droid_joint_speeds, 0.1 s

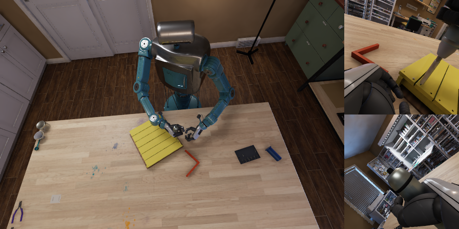R joints 67 -6 -65 55 136 -33 1, 502 248 211, -55 83 1, 83 55 -1, 0, tips 35 63 103, 20 37 69, 6 36 68. L joints -1 32 4 116 57 -47 51, 483 236 48, 23 -83 -50, -91 -36 17, 3, tips 18 -34 106, 18 -60 107, 7 -44 74. Torso joints 234. Base. Camera 850 386 1157, -38 -25 -89, -44 90 -6

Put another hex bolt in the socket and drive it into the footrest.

[-0.01, 0.02, 0.00, 0.01, 0.00, 0.00, 0.00, 1.00, 0.000, 0.000, 0.000, 0.000, 0.000, 0.000, 0.000, 0.000, 0.000, 0.00, 0.00, 0.00, 0.00, 0.00, 0.00, 0.00, 0.97, 0.000, 0.000, 0.000, 0.000, 0.000, 0.000, 0.000, 0.000, 0.000, 0.000, 0.000, 0.000, 0.00]
